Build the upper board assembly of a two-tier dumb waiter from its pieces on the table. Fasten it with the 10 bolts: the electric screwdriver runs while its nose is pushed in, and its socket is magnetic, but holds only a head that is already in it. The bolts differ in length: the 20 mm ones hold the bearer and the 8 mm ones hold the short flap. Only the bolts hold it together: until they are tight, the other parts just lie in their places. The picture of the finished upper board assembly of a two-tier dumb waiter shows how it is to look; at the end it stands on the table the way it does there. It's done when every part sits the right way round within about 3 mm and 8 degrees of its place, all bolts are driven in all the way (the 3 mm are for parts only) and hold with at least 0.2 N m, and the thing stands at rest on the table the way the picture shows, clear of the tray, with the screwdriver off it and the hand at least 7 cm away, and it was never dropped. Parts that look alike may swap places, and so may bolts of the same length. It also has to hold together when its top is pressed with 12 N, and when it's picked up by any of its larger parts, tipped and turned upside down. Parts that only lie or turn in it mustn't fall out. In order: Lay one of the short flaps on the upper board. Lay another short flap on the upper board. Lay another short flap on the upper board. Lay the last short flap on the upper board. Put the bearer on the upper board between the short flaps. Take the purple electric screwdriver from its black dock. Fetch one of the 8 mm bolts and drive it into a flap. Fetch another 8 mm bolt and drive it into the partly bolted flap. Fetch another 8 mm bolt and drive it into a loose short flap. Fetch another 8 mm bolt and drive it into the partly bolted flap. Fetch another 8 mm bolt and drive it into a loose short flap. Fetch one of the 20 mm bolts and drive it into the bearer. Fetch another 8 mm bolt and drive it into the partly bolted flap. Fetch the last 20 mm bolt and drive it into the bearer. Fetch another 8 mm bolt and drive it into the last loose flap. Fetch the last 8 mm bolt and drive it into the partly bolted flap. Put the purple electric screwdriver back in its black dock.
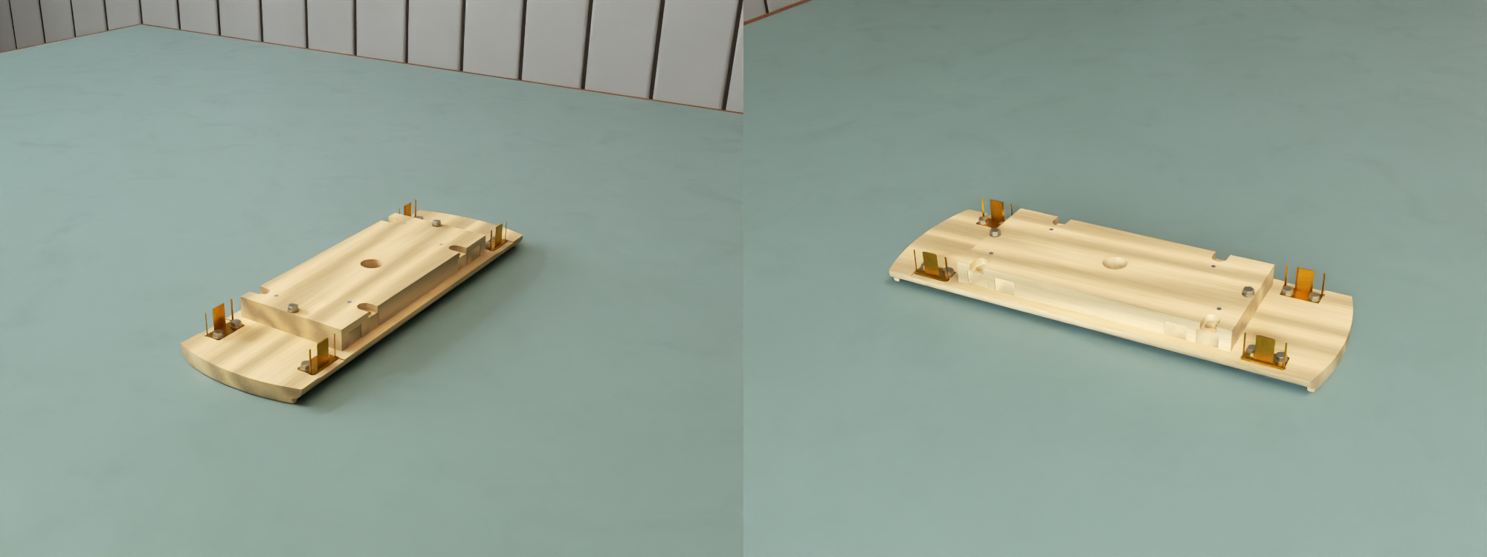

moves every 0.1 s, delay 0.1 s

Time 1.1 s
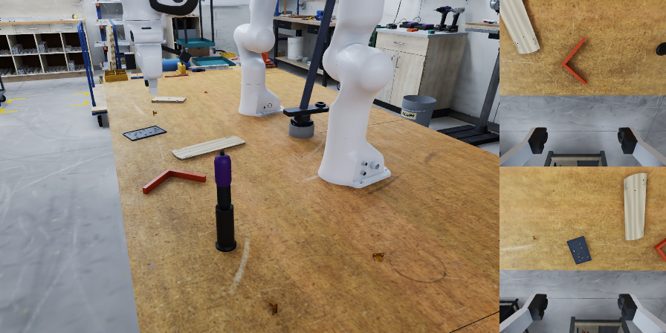C526 R411538594500600501537501407080e506463664 L431556477500600500537500407080e544466494

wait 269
L501500499
L503501496500501500500
L506502490500503500500
L513503482500506500500
L520504473500508500460
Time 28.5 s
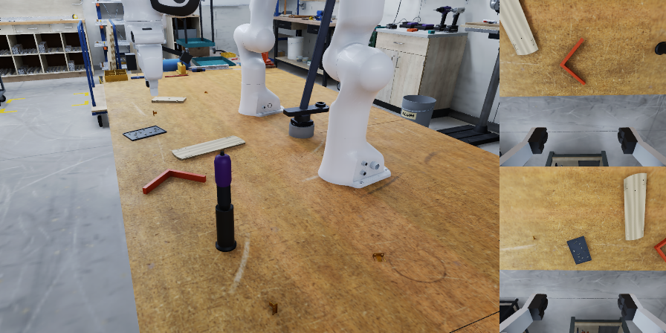C526 R411538594500600501537501407080e506463664 L433556474500600500533500406080e546465493

L524503465500510500460
L526504460500512500460
L525504458500513500462
L525505458500512500500
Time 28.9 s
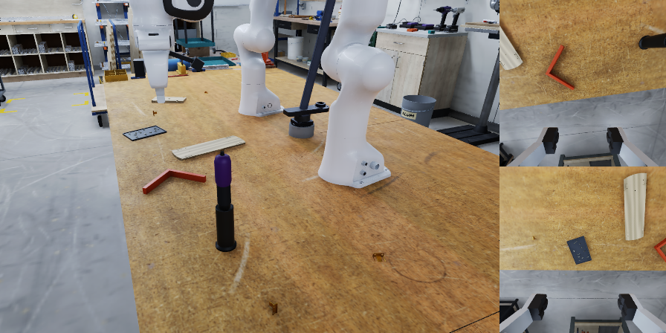C526 R411538594500600500537501407080e506463664 L443558458500600500517500401041e551464492

L526504459500512500500
L528504459500512500500
L528505458499512500500
L528506458499512500500
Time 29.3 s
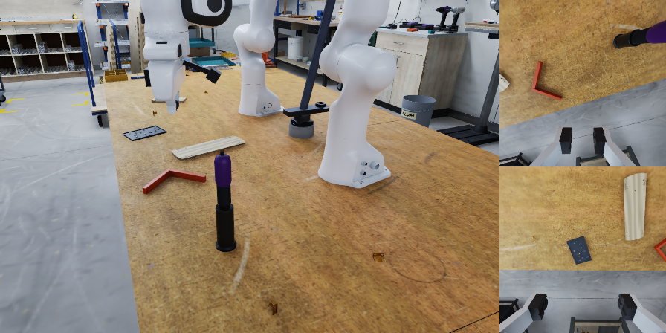C526 R411538594500600500537501407080e506463664 L455560440500600500498500400024e554464490

L527506460500512499500
L527505461500512499500
L526504461499512500500
L527503459499512500500
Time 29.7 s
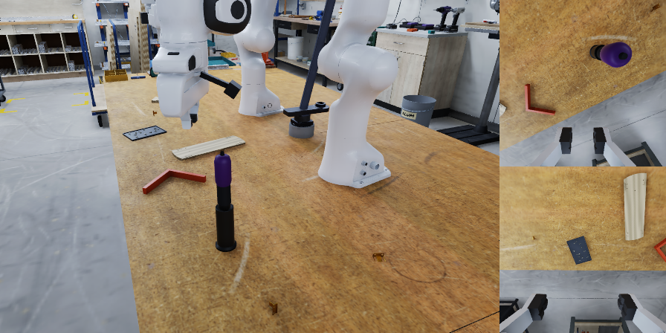C526 R411538594500600500537501407080e506463664 L466562422500600500478500402024e555464487

L529504458500512500500
L530506456500512500500
L527510459500512500500
L525514463500511500500
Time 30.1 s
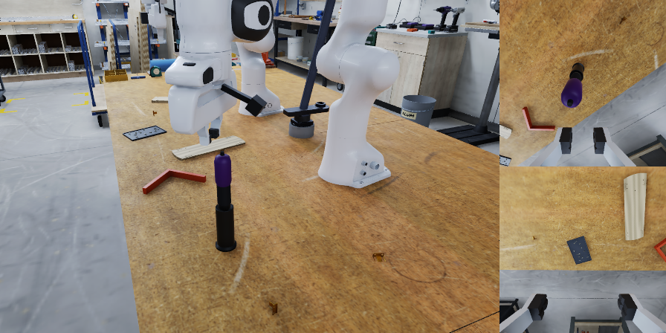C526 R411538594500600500537501407080e506463664 L478564404500600500460500408024e553465482

L522521466499510500500
L520528468499509500500
L519534472500508500500
L520536473499508500500
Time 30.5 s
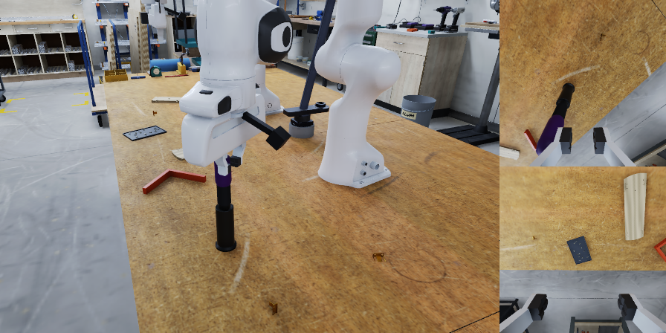C526 R411538594500600500537501407080e506463664 L488575389500600500446500416024e546468475

L519539474499508500500
L517540474500508500500
L517541475500508500500
L518540475499508500500
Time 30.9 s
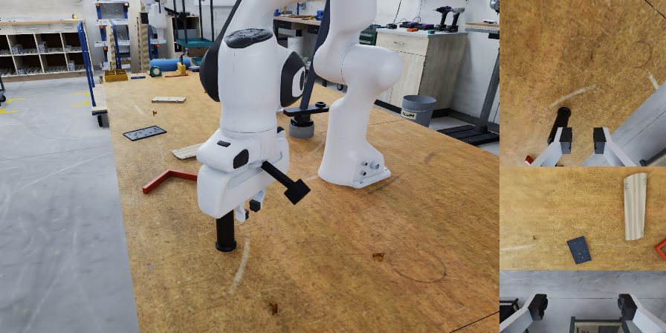C526 R411538594500600500537501407080e506463664 L495591377500600501436501424024e538475464

L518539474499507500500
L517537473499507501500
L515534476499507501500
L512528480500506500500
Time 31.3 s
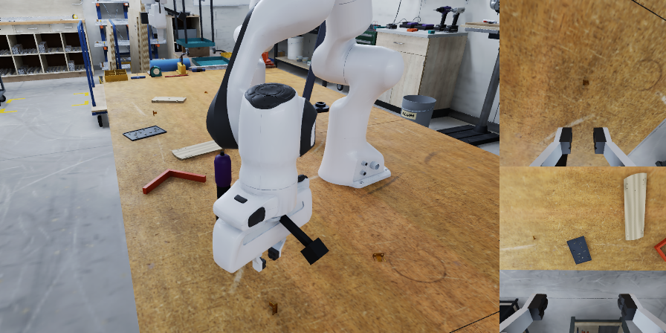C526 R411538594499600500537501407080e506463664 L504609365500600500426500433024e533485451

L506518486500504500500
L503510492
L501504496
L500501499499500500500
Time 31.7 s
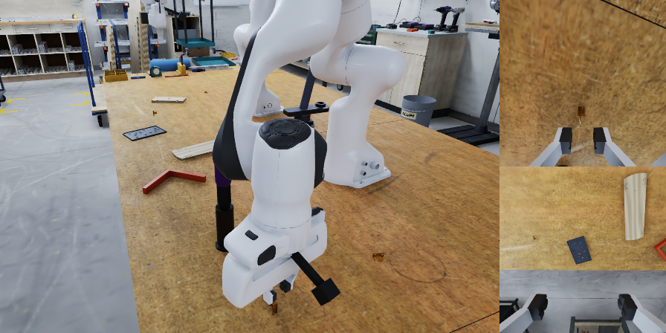C526 R411538594500600500537501407080e506463664 L506615361500600500424500436024e532489447

hold
hold
hold
hold
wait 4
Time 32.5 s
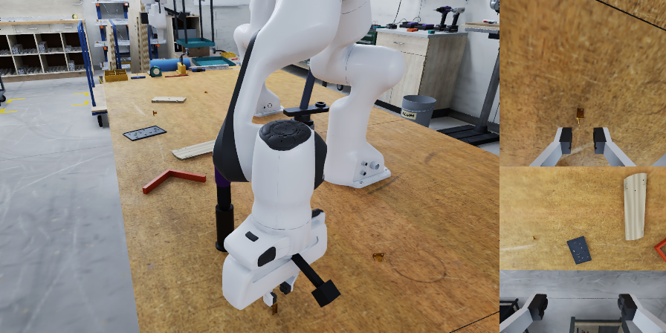C526 R411538594500600501537501407080e506463664 L506615361500600500424500436024e532489447

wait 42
L500503500
L501507501
L501512503
L500516503500499500500
L499517503
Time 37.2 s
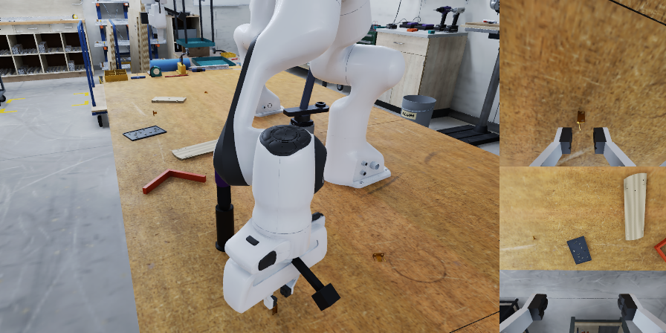C526 R411538594500600501537501407080e506463664 L506619361500600500424500435024e531491445

L499514502
L499509500
L499506500
L500505500
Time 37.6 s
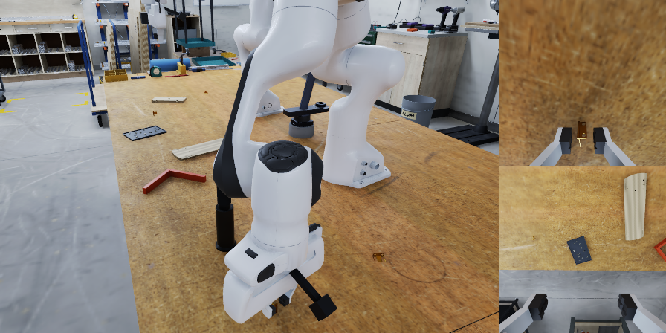C526 R411538594500600501537501407080e506463664 L506624362500600500424500435024e530494443

L500504500
hold
L500501500
hold
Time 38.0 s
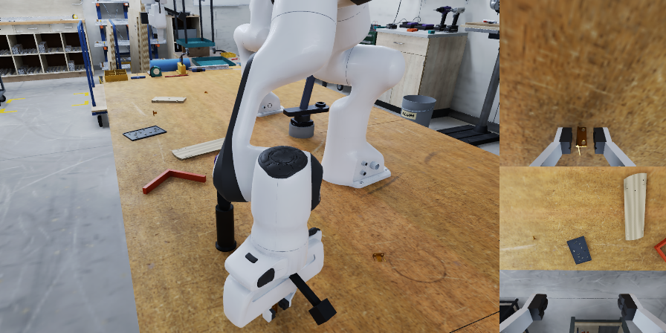C526 R411538594500600501537501407080e506463664 L506625362500600500424500435024e530495443

hold
L500500500500500500476
hold
hold
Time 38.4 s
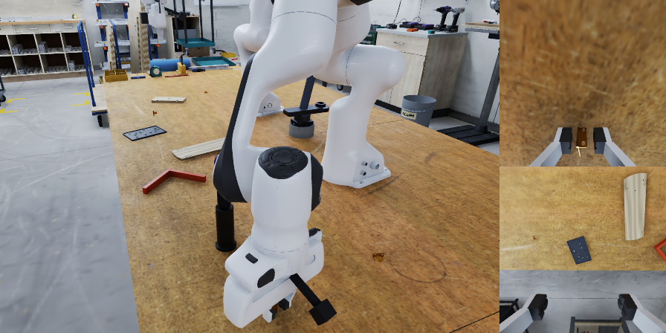C526 R411538594500600501537501407080e506463664 L506626362500600500424500435016e530495443

hold
L500499500
L500498500
L500496500
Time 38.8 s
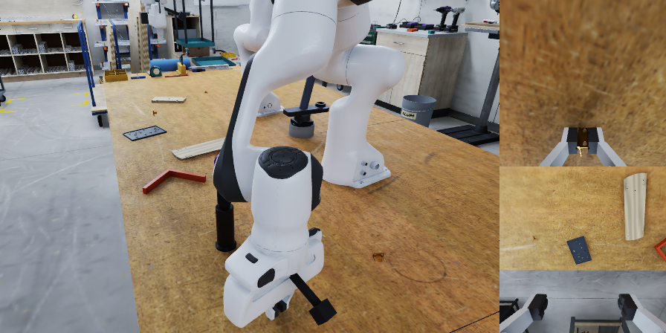C526 R411538594500600501537501407080e506463664 L506625362500600500424500435011e530494443

L500490500
L501484499
L501484499
L501489501
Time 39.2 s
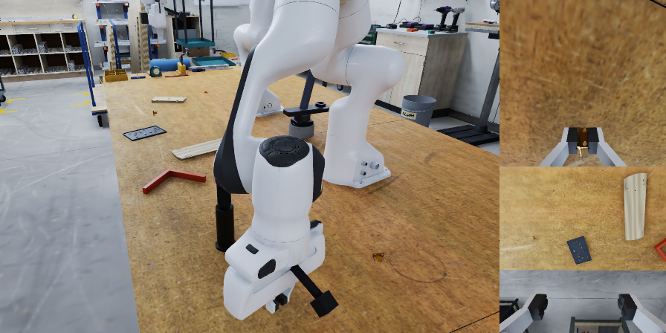C526 R411538594500600501537501407080e506463664 L506620362500600500424500435011e531491445

L500494501
hold
hold
hold
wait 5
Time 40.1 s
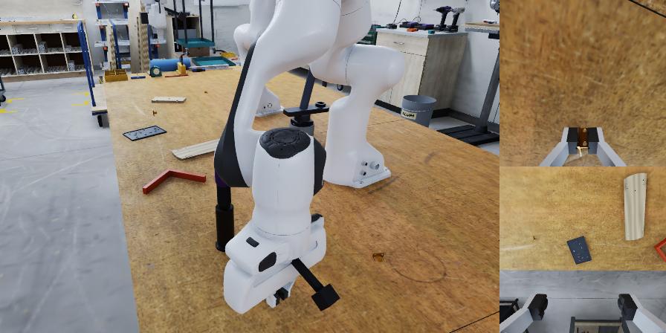C526 R411538594500600501537501407080e506463664 L506618362500600500424500435011e532490446

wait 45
R502502496499501498500 L500498501
R504506491497504496500 L499494502
R509512482495507492500 L495485506500500501500
R514516473492510487460 L492477511501500501500
R518522466490512483460 L489468517502500501500
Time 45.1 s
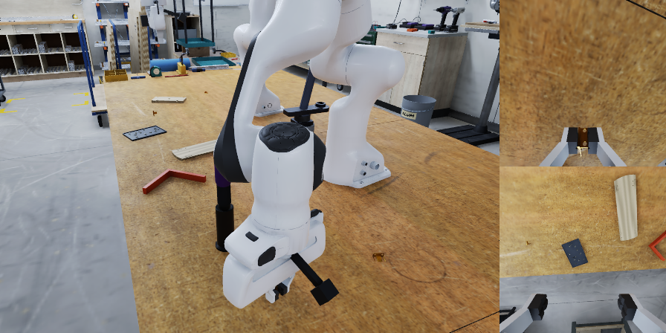C526 R415543586511599492527490404080e502463662 L504612364499600500424499435011e533486450

R519526463489514480460 L486463522502499502500
R519527462489515479460 L485460524502500502500
R518525462490515478460 L486461526503500502500
R519524460491514477469 L486461527503500502500
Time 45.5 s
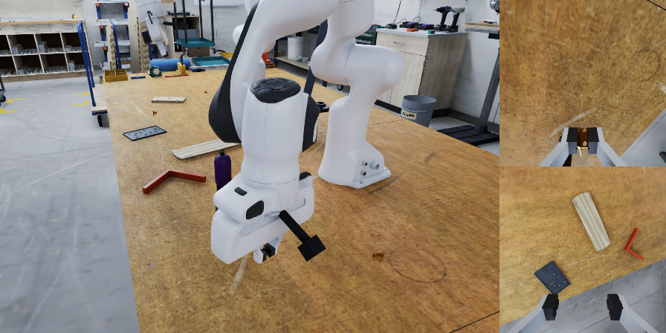C526 R422553572533591475504472404040e491464655 L499598373497600502424499435011e539476461

R519523460492513476500 L485461529502500502500
R520522461493511477500 L485461531502500502500
R520521462494511477500 L485461533503500502500
R519524462494510476500 L485462534503500503500
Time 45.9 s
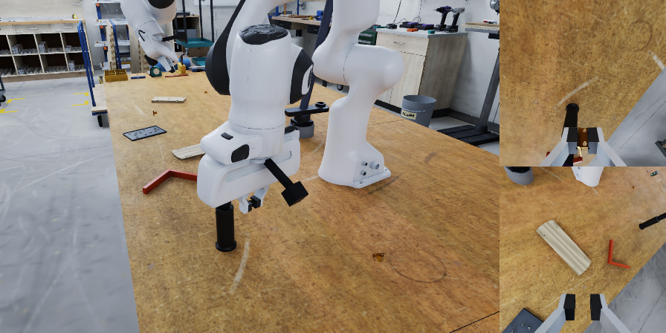C526 R430562555555572458475466409017e478468646 L493581386493600504425498434011e548468474

R518526462495510474500 L485465535503500503500
R518526461496509473500 L485469538504500503500
R518525461496508473500 L483474540504500503500
R519524462496506473500 L482484544504500504500
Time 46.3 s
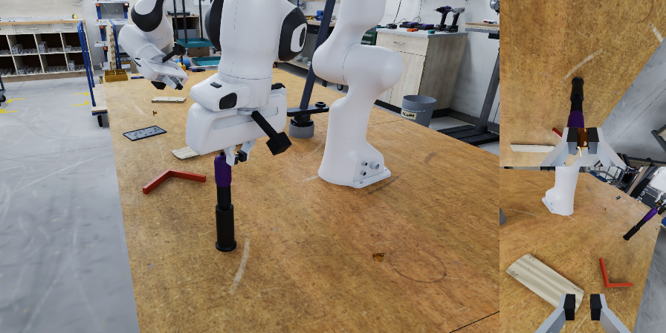C526 R438573538571545446451475416017e463477635 L487567402489599508425497434011e558464485

R519522463497505473500 L484494547504500504500
R518518467497504475500 L484501547504500504500
R515515472497503478500 L484506544504500504500
R510511480498502485500 L485510545505500505500
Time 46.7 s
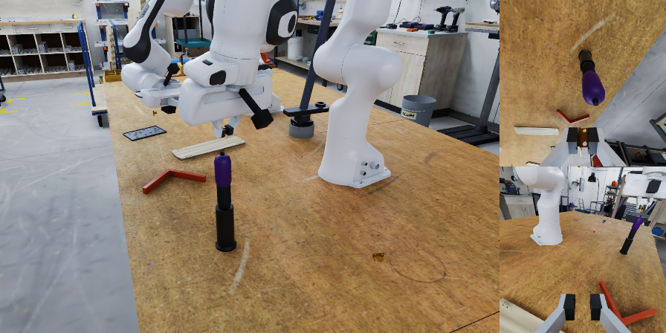C526 R446582523578515440440493420017e450492625 L480565422483598513426496433011e564463493

R505508489499502491500 L485511547505500505500
R502503495499501496500 L485511548504500505500
L485512549504500505500
L487512549505499506500
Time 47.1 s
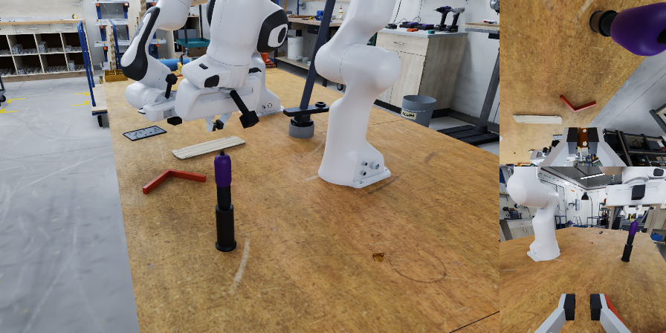C526 R448585519579504438438499421017e448496623 L473570445475595520426495432011e567463497

L488513549505499506500
L488514549505500506500
L487515549505500505500
L486516549506500505500
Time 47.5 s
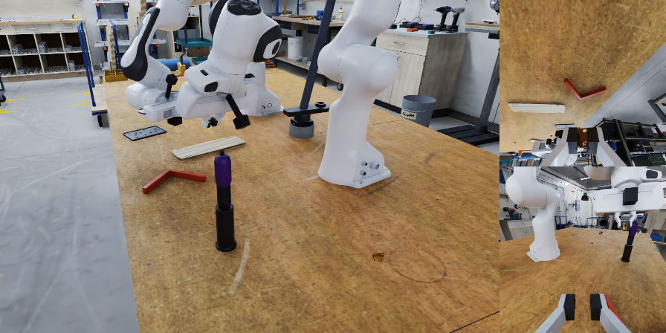C526 R448585519579504438438499421017e448496623 L468575464468591525428493431011e568463498

L484516549506500506500
L484515549505500506500
L484513548505500506500
L485511549505500505500
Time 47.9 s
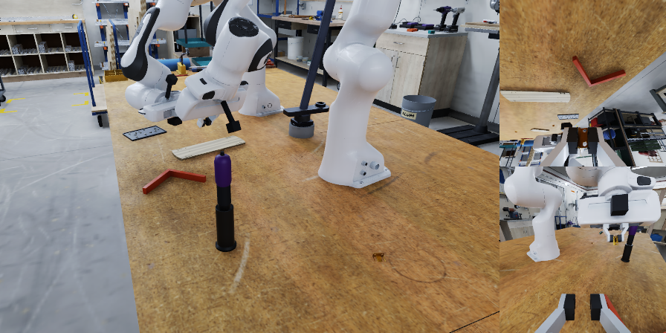C526 R448585519579504438438499421017e448496623 L462582485460586532429492430011e561463497

L488511549505500505500
L490510544504500505500
L492509537504500504500
L495506526503500502500
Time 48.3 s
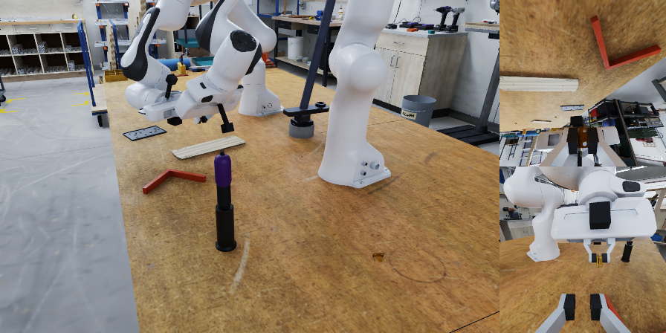C526 R448585519579504438438499421017e448496623 L457586505454581537429491430011e553464499

L498504515502500501500
L499501506
hold
hold
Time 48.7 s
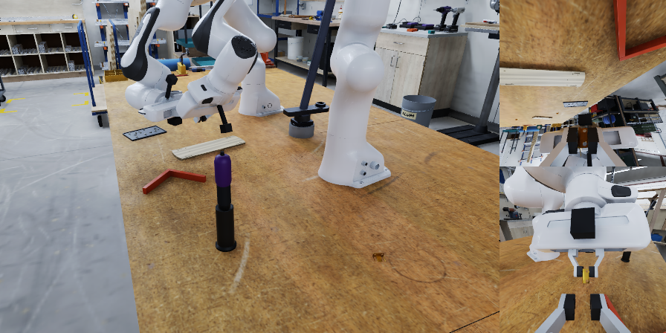C526 R448585519579504438438499421017e448496623 L456588511452579539430492430011e551464500

hold
L500500500
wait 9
R502500498
R504500495499500500500
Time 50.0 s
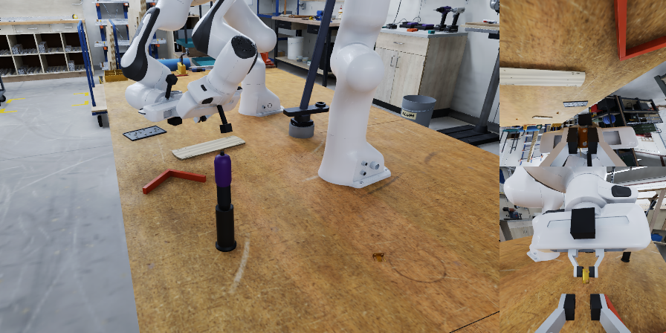C526 R448585519578504438438499421017e448496623 L456588511452579539430492429011e551464500

R508500493
R510500493499500500500
R510500493
R508500494
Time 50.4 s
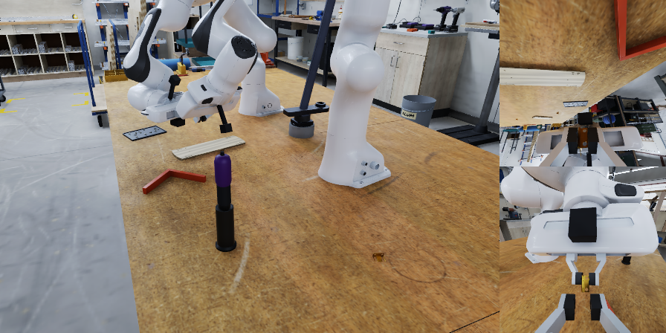C526 R452585516579503438438498421017e449496621 L456588511452579539430492429011e551464500

R506500495
R505500495
R504500497
R502500498
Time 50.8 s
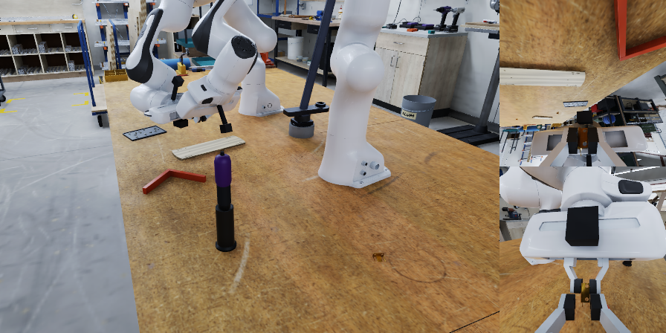C526 R454585514579503438438498421017e449497620 L456588511452579539430492429011e551464500

R501500499
R501500499
hold
R500500500499500500484
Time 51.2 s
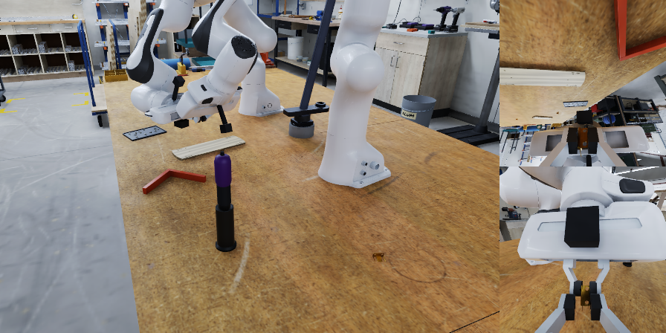C526 R454585513579503438438498421017e449497620 L456588511452579539430492429011e551464500

hold
hold
hold
hold
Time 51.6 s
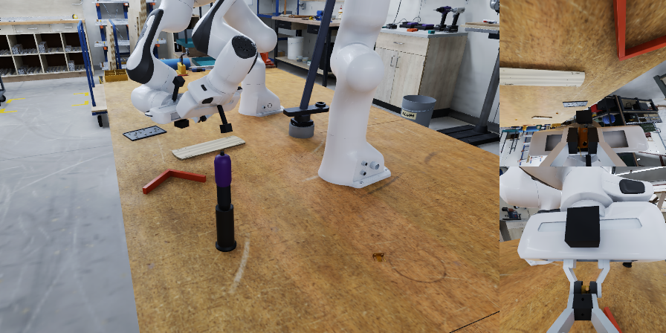C526 R454585513578503438438497422000e449497620 L456588511452579538430492429011e551464500

hold
R500500500500500501500
hold
hold
R500500500500500500500
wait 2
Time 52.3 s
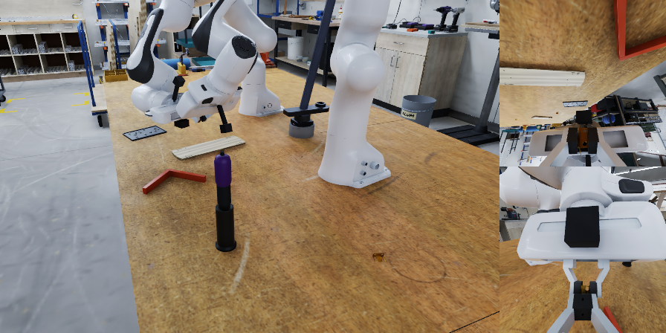C526 R454585513578503438438498422000e449496620 L456588511452579538430492429011e551464500

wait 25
L500500500501501500514
L500500500500500500500
hold
hold
